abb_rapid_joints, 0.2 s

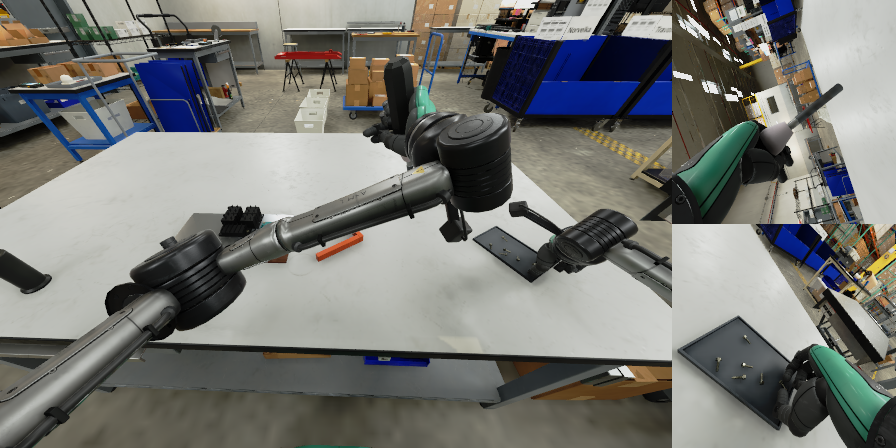R joints 24 67 -15 111 30 -85 78, 516 -449 -1, 1 -2 -100, 61 -80 2, 3, tips 18 34 106, 19 60 108, 7 43 74, -10 40 66, -21 39 59. L joints 81 -2 -65 100 -18 -103 -9, 582 -51 282, 67 68 -30, -74 65 -15, 0, tips 16 -62 116, 22 -47 118, 4 -32 116, -9 -37 74, -23 -36 71. Torso joints 151. Base. Head 2 29. Camera 200 2 433, 73 2 -69, 3 -100 -1
T_ROB_R: MoveAbsJ [24.2,66.9,-15.4,110.7,29.9,-85.5,78.1], vmax, fine, tool0;
T_ROB_R: g_MoveTo 3.0;
T_ROB_R: Set_thumb [17.5,33.8,106.4];
T_ROB_R: Set_index [18.5,60.2,108.0];
T_ROB_R: Set_middle [6.6,43.4,74.2];
T_ROB_R: Set_ring [-9.8,40.0,65.9];
T_ROB_R: Set_little [-21.4,39.0,59.3];
T_ROB_L: MoveAbsJ [81.2,-1.9,-64.7,99.8,-18.4,-102.7,-9.0], vmax, fine, tool0;
T_ROB_L: g_MoveTo 0.0;
T_ROB_L: Set_thumb [15.9,-62.4,116.0];
T_ROB_L: Set_index [22.1,-46.8,118.0];
T_ROB_L: Set_middle [4.3,-31.5,116.0];
T_ROB_L: Set_ring [-9.4,-36.8,73.8];
T_ROB_L: Set_little [-22.8,-35.9,70.9];
Set_torso [151.2];
Set_base [0.0,0.0,0.0];
Set_head [1.5,28.9];

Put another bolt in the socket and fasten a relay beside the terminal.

T_ROB_R: MoveAbsJ [23.8,66.8,-15.5,110.6,29.7,-85.1,78.2], vmax, fine, tool0;
T_ROB_R: g_MoveTo 2.0;
T_ROB_R: Set_thumb [17.5,34.8,106.3];
T_ROB_R: Set_index [18.6,59.0,107.8];
T_ROB_R: Set_middle [6.6,43.1,73.7];
T_ROB_R: Set_ring [-9.9,39.9,65.9];
T_ROB_R: Set_little [-21.2,39.0,59.3];
T_ROB_L: MoveAbsJ [81.1,-2.1,-64.4,99.8,-18.3,-102.8,-8.9], vmax, fine, tool0;
T_ROB_L: g_MoveTo 0.6;
T_ROB_L: Set_thumb [24.4,-72.8,109.7];
T_ROB_L: Set_index [19.2,-36.2,111.9];
T_ROB_L: Set_middle [4.2,-31.0,115.6];
T_ROB_L: Set_ring [-9.9,-39.8,65.9];
T_ROB_L: Set_little [-21.2,-39.3,59.4];
Set_base [0.0,-0.1,0.0];
